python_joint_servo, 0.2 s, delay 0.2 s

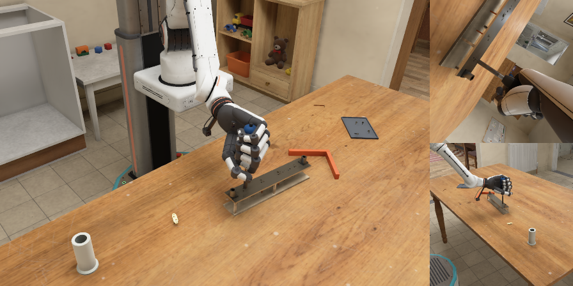R joints 28 27 118 -1 -47 -70, 710 -355 167, 53 -82 -20, 81 56 -15, 0, tips 49 91 145, 29 59 91, 8 55 92, -13 51 85, -32 49 81. Torso joints 448. Base. Camera 1178 -887 717, -60 58 -55, 69 72 1
arm.servo_j([0.492, 0.468, 2.053, -0.016, -0.826, -1.217])
arm.gripper.move(0.000)
arm.move_thumb(0.049, 0.091, 0.145)
arm.move_index(0.029, 0.059, 0.091)
arm.move_middle(0.008, 0.055, 0.092)
arm.move_ring(-0.013, 0.051, 0.085)
arm.move_little(-0.032, 0.049, 0.081)
torso.move(0.448)
base.move(0.000, 0.000, 0.000)

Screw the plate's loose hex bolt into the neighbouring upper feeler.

arm.servo_j([0.492, 0.433, 2.052, -0.044, -0.780, -1.214])
arm.move_thumb(0.049, 0.092, 0.145)
arm.move_index(0.030, 0.067, 0.084)
arm.move_middle(0.008, 0.064, 0.086)
arm.move_ring(-0.014, 0.060, 0.078)
arm.move_little(-0.033, 0.058, 0.071)
